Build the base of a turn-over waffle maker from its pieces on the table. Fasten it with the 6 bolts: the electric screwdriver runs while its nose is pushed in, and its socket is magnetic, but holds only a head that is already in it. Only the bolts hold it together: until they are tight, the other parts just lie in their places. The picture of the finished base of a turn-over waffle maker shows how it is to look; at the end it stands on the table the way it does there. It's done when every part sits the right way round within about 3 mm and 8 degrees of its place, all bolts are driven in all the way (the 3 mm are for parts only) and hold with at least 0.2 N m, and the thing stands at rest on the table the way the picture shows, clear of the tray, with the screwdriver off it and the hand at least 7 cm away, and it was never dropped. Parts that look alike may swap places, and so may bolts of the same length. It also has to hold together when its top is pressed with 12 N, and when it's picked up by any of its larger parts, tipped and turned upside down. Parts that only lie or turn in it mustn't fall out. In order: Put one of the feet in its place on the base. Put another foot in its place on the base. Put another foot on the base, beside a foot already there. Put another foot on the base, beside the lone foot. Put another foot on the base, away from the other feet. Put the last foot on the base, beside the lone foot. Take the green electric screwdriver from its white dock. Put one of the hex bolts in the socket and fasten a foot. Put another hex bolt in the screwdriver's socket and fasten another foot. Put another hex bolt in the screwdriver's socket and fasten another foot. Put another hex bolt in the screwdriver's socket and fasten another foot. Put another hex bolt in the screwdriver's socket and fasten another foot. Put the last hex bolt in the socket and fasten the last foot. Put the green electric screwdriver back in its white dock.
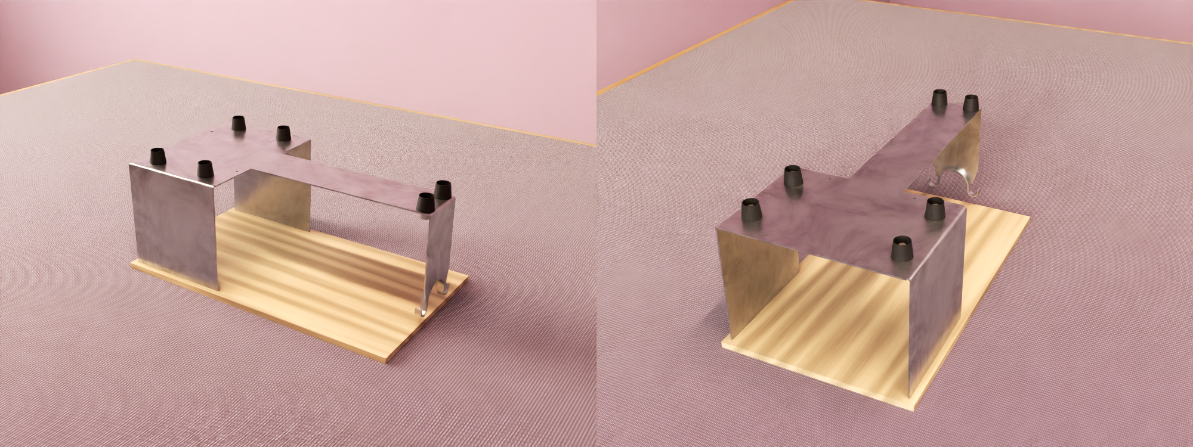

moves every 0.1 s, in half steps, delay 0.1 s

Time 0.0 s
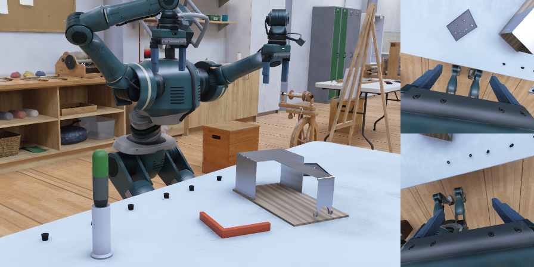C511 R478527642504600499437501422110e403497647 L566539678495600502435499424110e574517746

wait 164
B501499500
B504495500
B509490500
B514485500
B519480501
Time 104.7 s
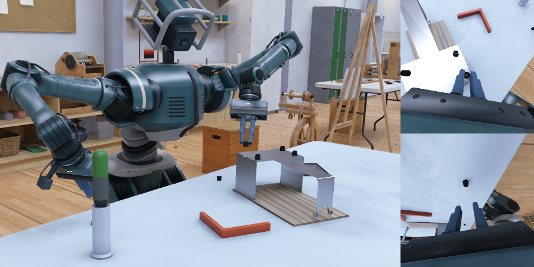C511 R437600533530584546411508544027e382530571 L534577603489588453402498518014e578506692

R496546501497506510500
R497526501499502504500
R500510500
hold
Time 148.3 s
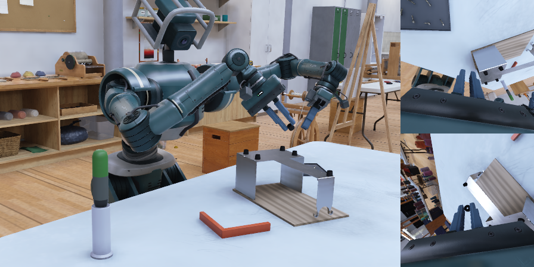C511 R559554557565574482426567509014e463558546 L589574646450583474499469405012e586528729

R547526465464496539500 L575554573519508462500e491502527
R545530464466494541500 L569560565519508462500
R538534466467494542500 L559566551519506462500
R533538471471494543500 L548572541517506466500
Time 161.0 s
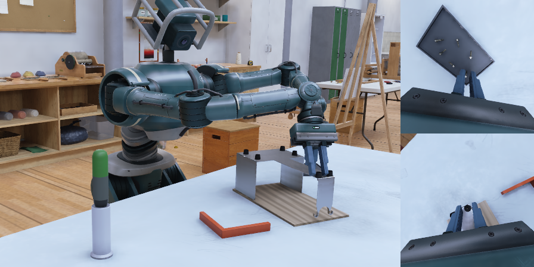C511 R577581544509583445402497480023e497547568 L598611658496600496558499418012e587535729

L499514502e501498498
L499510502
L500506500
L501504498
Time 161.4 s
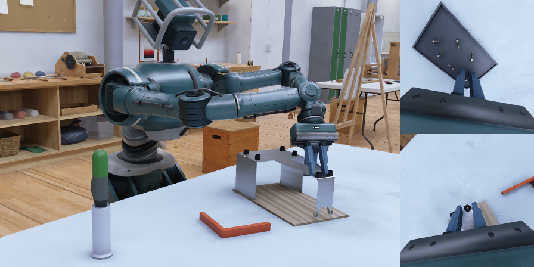C511 R577581544509583445402497480023e497547568 L598614658496600496558499418012e588535729

hold
hold
L500500500500500500496
hold
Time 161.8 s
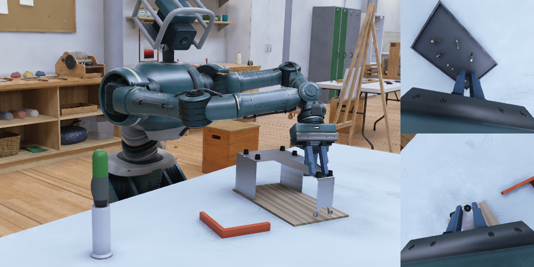C511 R577581544509583445402497480023e497547568 L598615658497600496558499418012e588535729

hold
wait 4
L499500497
L497500497
L497500497
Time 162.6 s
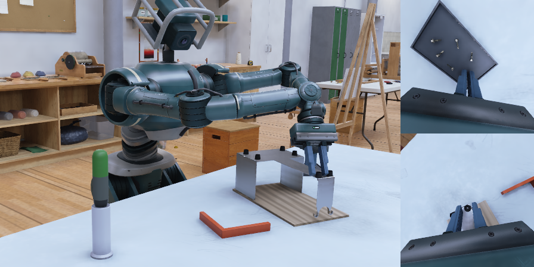C511 R577581544509583445402497480023e497547568 L598615658497600496558499418005e588535728

L497502497
hold
hold
L498502499500500500495
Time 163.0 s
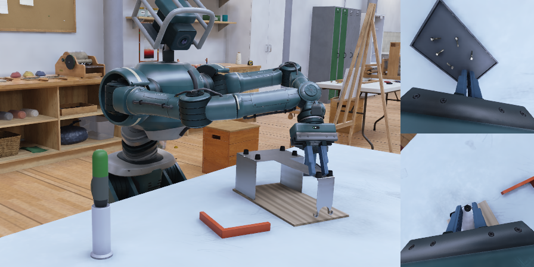C511 R577581544509583445402497480023e497547568 L597615657497600496558499418005e588535728

L498500499
hold
hold
hold
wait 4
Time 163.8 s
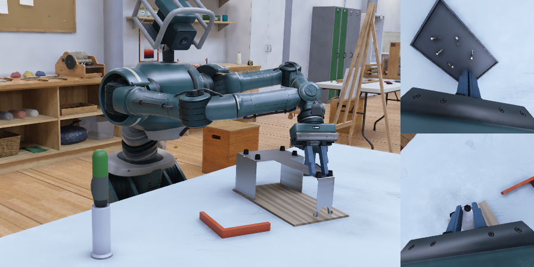C511 R577581544509583445402497480023e497547568 L597615657497600496558499418002e588535728

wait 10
R499496502
R498488506
R491476510
R484464511
R468454502
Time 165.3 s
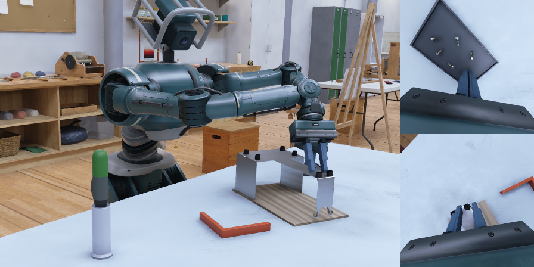C511 R577579545509583445402497480023e497546567 L597615657497600496558499418002e588535728

R450450492502500501539
R433450480e442472452
R418456467e423456446
R409462462502502501500e410446448
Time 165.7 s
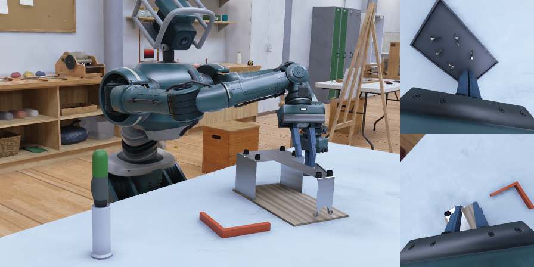C511 R569569545510583445402498480027e489541560 L597615657497600496558499418002e588535728

R403472462e404452454
R402478466504500501500e400460459
R401482468
R397480462
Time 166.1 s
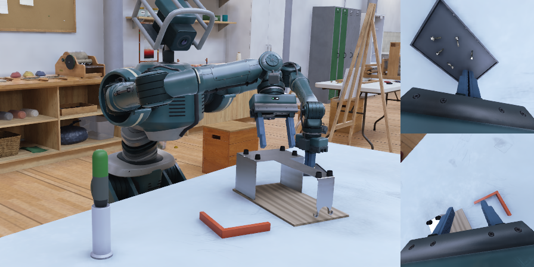C511 R547561536510583446402498480062e468532549 L597615657497600496558499418002e588535728

R392482456502500501500
R393482455
R395484460504502501500
R399486463
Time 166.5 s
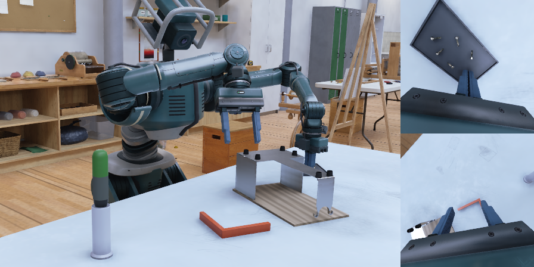C511 R524557528510584447402498479062e446532544 L597615657497600496558499418002e588535728

R400488465502500501500
R400490465502500501500
R400492463
R399494461502500501500
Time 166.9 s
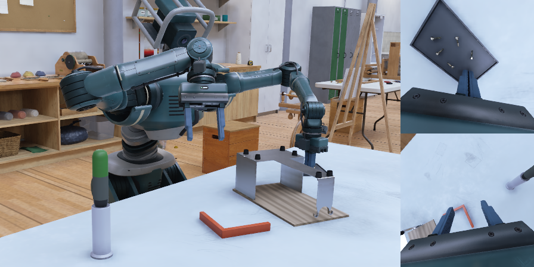C511 R502554520510585448402499479062e425535544 L597615657497600496558499418002e588535728

R397494460502500501500
R395494462
R397498462502500501500
R397500462
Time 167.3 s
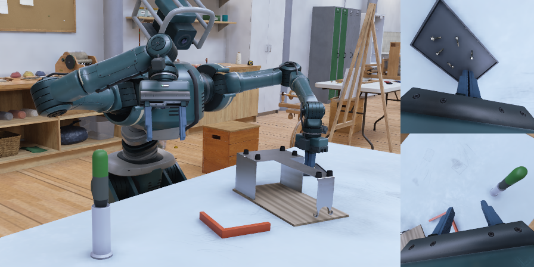C511 R480553511510585449402499479062e406540550 L597615657497600496558499418002e588535728

R397502460502500501500
R408510460
R419520459502502501500
R440536459
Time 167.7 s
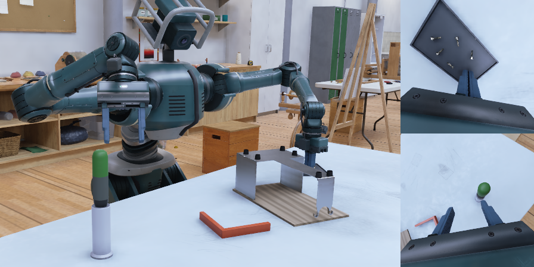C511 R459554503510586450402499479062e392545558 L597615657497600496558499418002e588535728

R464548463
R484554465
R497552472
R503542478
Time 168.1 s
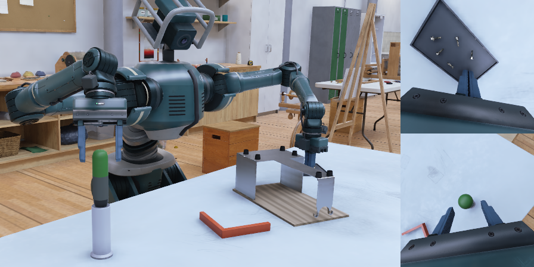C511 R450563494510587451402499479062e387547563 L597615657497600496558499418002e588535728

R504530487e503508497
R504516493
hold
hold
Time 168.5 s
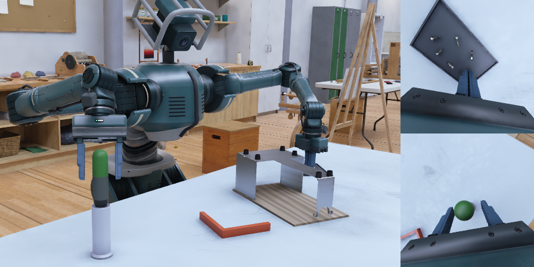C511 R450570491510587451402499480062e387548562 L597615657497600496558499418002e588536728

hold
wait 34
R501506496
R502516492
R502522492
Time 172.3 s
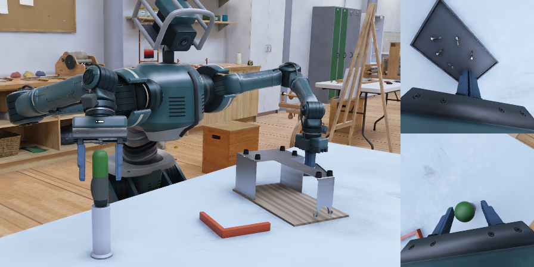C511 R450571491510587451402499480062e387548562 L597615657497600496558499418002e588536728

R502520492
R502516492
R502512494
R501508496
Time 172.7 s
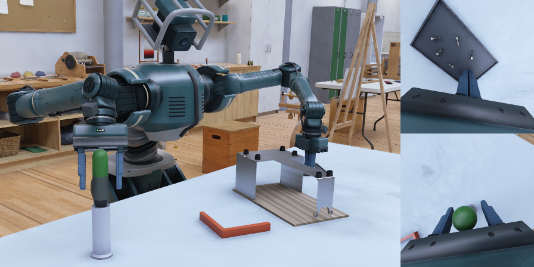C511 R451575489510587451402499480062e387548562 L597615657497600496558499418002e588536728

R501506498
hold
hold
R500500500500500500460
R500500500500500500460
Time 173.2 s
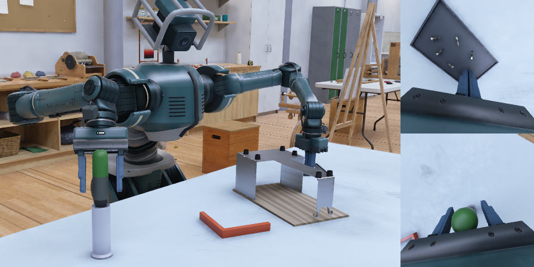C511 R451576488510586451402499480062e388548562 L597615657497600496558499418002e588536728

R500500500500500500460
R500500500500500500460
R500500500500500500460
R500500500500500500466
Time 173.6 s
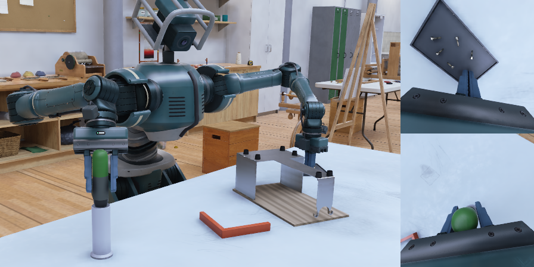C511 R451576488509586451402499480034e388548562 L597615657497600496558499418002e588536728

hold
hold
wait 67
R503498499 L500498500
R503488499 L501492498
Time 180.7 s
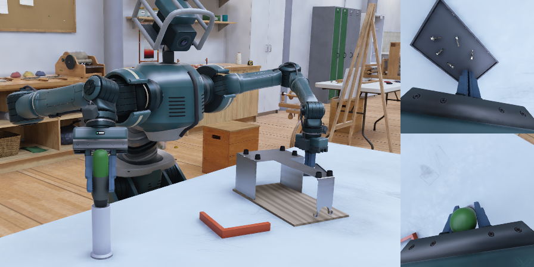C511 R451576488509586451402499480033e388548562 L597615657497600496558499418002e588536728

R503474499 L499480496497500501500
R503452499 L497462491494500506500
R503436499500500500500 L494446481490500511500e496484505
R503426499 L491436463485498520500
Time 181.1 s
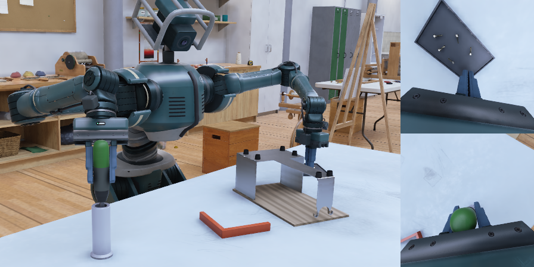C511 R451569488509587451402499480033e389547561 L596609656494600493558498418002e587535729

R502424501 L484434444481498527500
R503422503500498500500 L476438425475498532500
R510422508 L470444410472498535500
R526430517500494500500 L473452403471498537500
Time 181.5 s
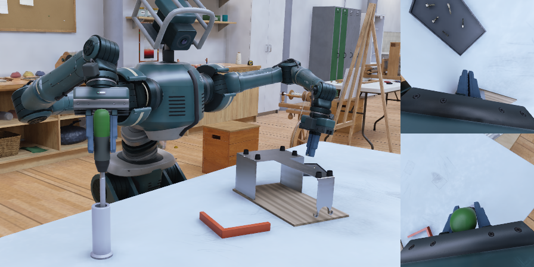C511 R452555488510587451402499479033e393545557 L593596645477595480559497419002e588532726

R546440528500490500500 L475460397471498537500e512510445
R565458538500488500500e531476483 L475468397471498537500
R580470545500486500500 L473472396469496536500
R591478551500484500500 L472474398469496536500
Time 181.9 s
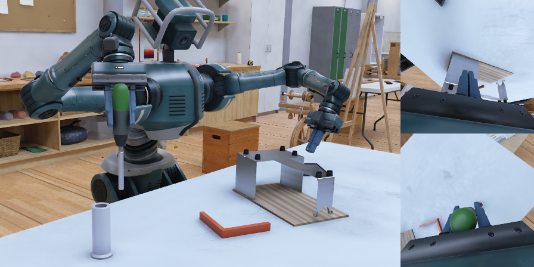C511 R463542495513587452404499472033e401541553 L587586620451577459561497421002e591534714

R594484554500482500500 L475476397471498537500
R594488554500482500500e547478484 L475474395473498538500
R594490554500484500500 L473476395471498539500
R594488554498484499500 L468478397471498537500e488554420
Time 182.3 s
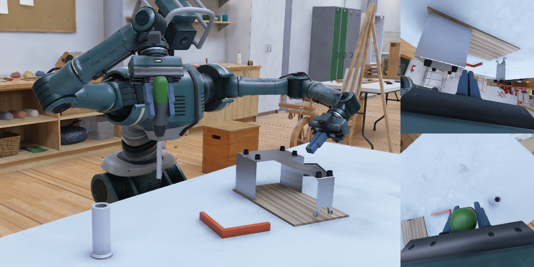C511 R483539507519587454408499460033e410536549 L581581598433550445563498423002e592543700

R596488554500482500500 L466482397473498538500
R592490553500484500500 L468490397474498536500
R592492553501484498500 L477500404474498534500
R593492556501482498500 L481508422478498529500
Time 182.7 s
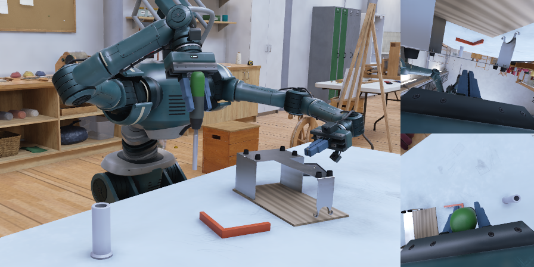C511 R504537519524587456414498449033e423530546 L575578575424518437564500423002e587556681

R591492555500482500500 L484518444485498520500
R594494554500484500500 L490522467492498512500
R596496554500484500500 L494520485496500505500
R598496555500482500500 L497516495
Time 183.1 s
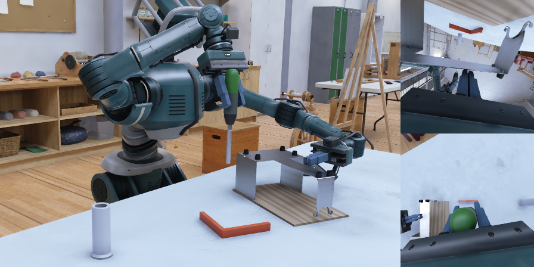C511 R524536531529587460421499439033e439527545 L572581565424501435565501424002e578565665

R600496556499482497500 L499510497500500500500
R599498557499484497500 L500506500
R595500558500484500500
R593500558500482500500
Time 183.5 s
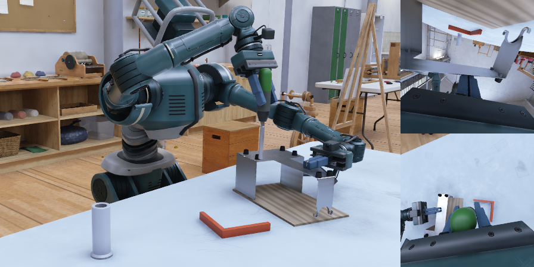C511 R546536544535587464429499429033e457523548 L572583565424501435565501424002e576566663

R591498555500482500500
R590496554501484498500
R584498551501484498500
R574504543498486499500
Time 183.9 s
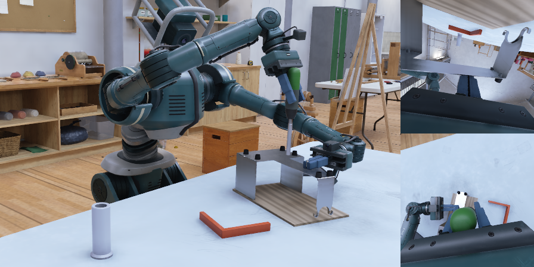C511 R565536556539587469439499421033e474521555 L572583565424501436564501424002e576566663

R560510534498488499500
R541512524
R523510514501496498500
R508506507
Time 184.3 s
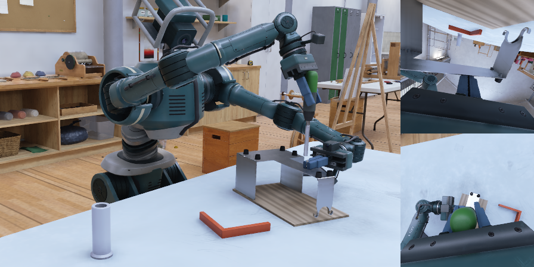C511 R577539563541587471445499417033e485521562 L572583565424501436564501424002e576566663

R501504503
L500498500
hold
hold
hold
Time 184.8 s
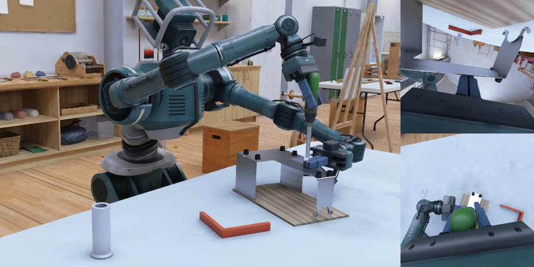C511 R577540563541587472445499416033e486522562 L572583565424501436564501424002e576566663

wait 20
R500500500
R503506499
R503508499
R502506501
R499504502
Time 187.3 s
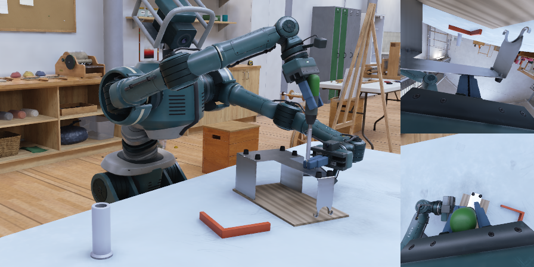C511 R578541563541587472445499416033e486522562 L572583565424501436564501424002e576566663

R499504502
R497506501
R499510502
R499512502
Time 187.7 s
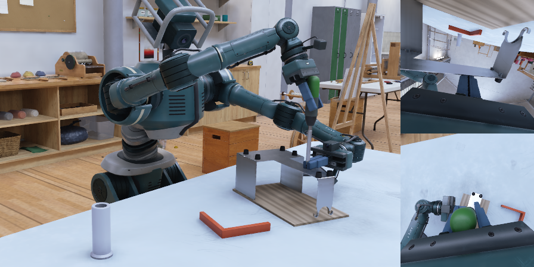C511 R578542564542586472445499416033e485523562 L572583565424501436564501424002e576566663

hold
R500510500
hold
hold
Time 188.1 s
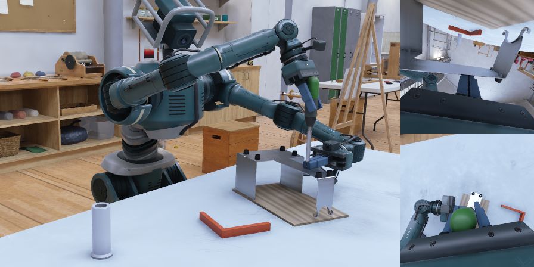C511 R578542564542586472445499416033e485523562 L572583565424501436564501424001e576566663

hold
R500502500
R500500500
R500498500
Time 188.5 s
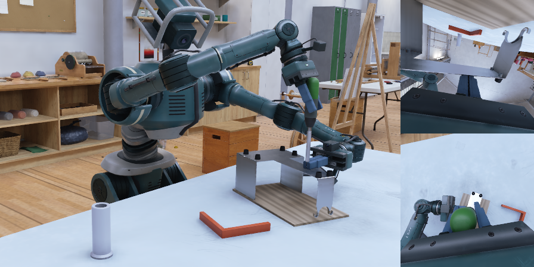C511 R578543564542587472445499416033e485523561 L572583565424501436564501424001e576566663

R500498500
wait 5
R500498500
hold
hold
hold
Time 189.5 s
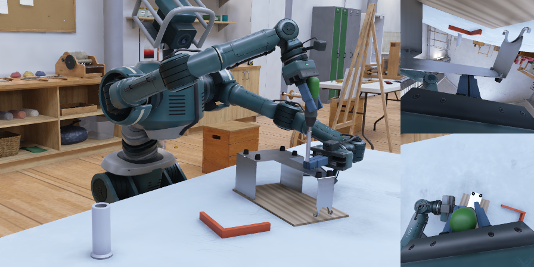C511 R578542563541587472445499416033e485523562 L572583565424501436564501424001e576566663

hold
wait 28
L499500502500500500514
L499500502500500500509
hold
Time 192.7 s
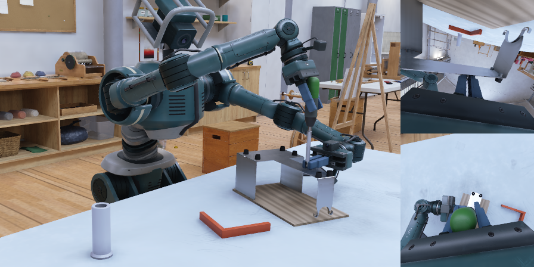C511 R578542563541587472445499416033e485523562 L572583565424501436564501424006e576566663

hold
hold
R499494502 L502498501
R499488502 L504492506
R500480500 L511482518500500494500
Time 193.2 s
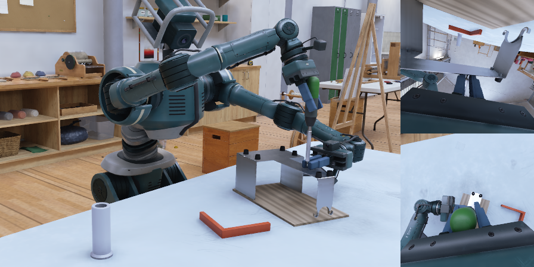C511 R578542564541587472445499416033e486523562 L572583565424501436564501424010e576566663

R501474498 L518476535502500486500
R499474502 L520476555503502478500
R500476506500498500500 L522478574506504468500e551452588
R498472520500492500500e501484511 L525482592509504461500
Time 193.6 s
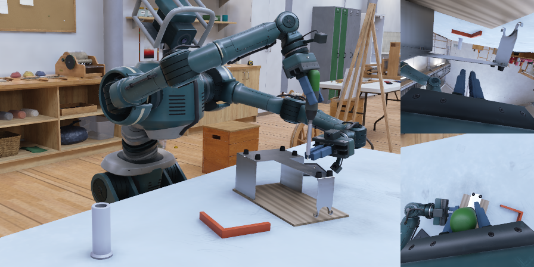C511 R578538563541587472445499416033e486521563 L575579572424509436564496423010e583562673

R495466542500486500500 L522486606507506458500
R491462566498480499500 L520492612508510456500
R490470587500476500500 L520500612510512455500
R490480602500474500500 L520506612512512456500
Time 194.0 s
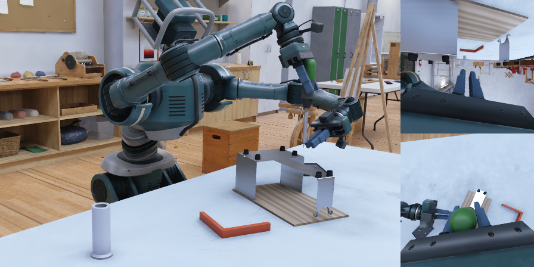C511 R577531575545586477456499410033e486517565 L580576596429539441556480420010e591550696

R488488614500472500500 L522512612512514456500
R488498616500472500500 L525514611512516458500e493464580
R487508610502472501500 L527514612514516458500
R487520603500472500500 L527518612516518459500
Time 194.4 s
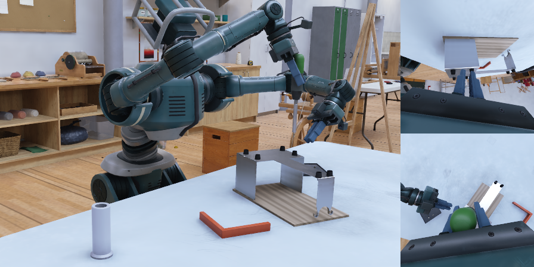C511 R574529599548586486475499403033e488515569 L585578620441565452540471413010e591541715

R488530595499474502500 L527524612516520459500
R491538573501478503500 L525530611517520459500
R494540544502486501500 L525532609519520460500
R495532522500492500500 L524538607519522462500e476500562
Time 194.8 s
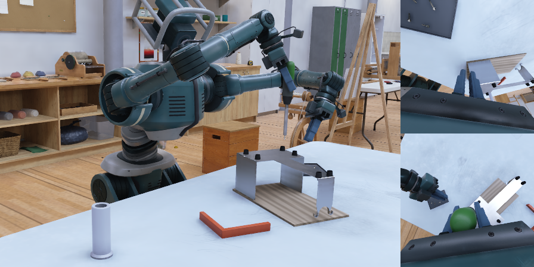C511 R571536618549587495492499400033e492517571 L590583644458585467519473406010e587539731

R498520508 L524546609521522463500
L522556600522522465500
L523566585524522466500
L519566565522520471500
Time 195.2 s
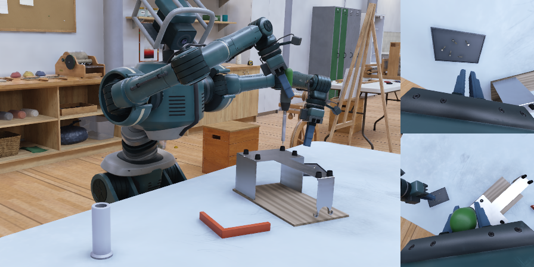C511 R571540619549587496495499400033e493519570 L594592664477596483500483402010e582540744

R498498499 L512562546518516476500
L506548527511512485500
L502534513507506492500
L503518505504502495500
